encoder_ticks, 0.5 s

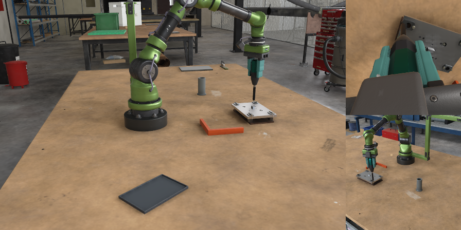R joints -22 32 -18 81 -11 80 -51, 479 86 921, 2 3 -100, 50 -87 -2, 34. Camera -70 -1216 1199, 14 94 -32, 99 -15 -2
1801,2411,1844,2968,1924,2957,1471,34

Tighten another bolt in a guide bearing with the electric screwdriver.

1797,2421,1845,2971,1924,2946,1480,0
